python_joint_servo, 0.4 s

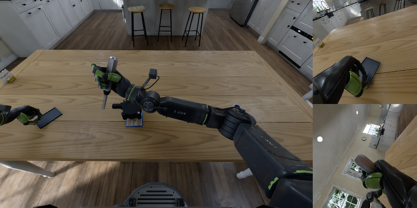R joints 60 11 -78 93 -98 -14 -95, 431 220 326, -33 84 43, 93 38 -2, 0, tips 34 65 102, 20 40 66, 6 39 66, -9 34 62, -22 33 58. L joints -4 75 -4 72 101 -43 -5, 443 580 34, 8 -33 -94, -96 -29 2, 0, tips 18 -41 105, 19 -54 107, 7 -45 63, -11 -43 56, -22 -42 51. Torso joints 368. Base. Head 0 50. Camera 100 4 572, 64 0 -77, 0 -100 0
right.servo_j([1.042, 0.193, -1.365, 1.627, -1.718, -0.251, -1.666])
right.gripper.move(0.000)
right.move_thumb(0.034, 0.065, 0.102)
right.move_index(0.020, 0.040, 0.066)
right.move_middle(0.006, 0.039, 0.066)
right.move_ring(-0.009, 0.034, 0.062)
right.move_little(-0.022, 0.033, 0.058)
left.servo_j([-0.068, 1.306, -0.062, 1.258, 1.762, -0.757, -0.088])
left.gripper.move(0.000)
left.move_thumb(0.018, -0.041, 0.105)
left.move_index(0.019, -0.054, 0.107)
left.move_middle(0.007, -0.045, 0.063)
left.move_ring(-0.011, -0.043, 0.056)
left.move_little(-0.022, -0.042, 0.051)
torso.move(0.368)
base.move(0.000, 0.000, 0.000)
head.move(0.000, 0.871)

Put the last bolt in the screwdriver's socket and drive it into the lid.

right.servo_j([1.042, 0.192, -1.355, 1.630, -1.707, -0.236, -1.680])
right.move_thumb(0.034, 0.067, 0.101)
right.move_index(0.021, 0.045, 0.056)
right.move_middle(0.005, 0.044, 0.055)
right.move_ring(-0.009, 0.044, 0.055)
right.move_little(-0.022, 0.041, 0.050)
left.servo_j([-0.491, 1.325, 0.377, 1.485, 1.870, -0.901, 0.030])
left.move_thumb(0.021, -0.058, 0.093)
left.move_index(0.023, -0.037, 0.094)
left.move_ring(-0.010, -0.042, 0.056)
left.move_little(-0.021, -0.041, 0.052)
torso.move(0.366)
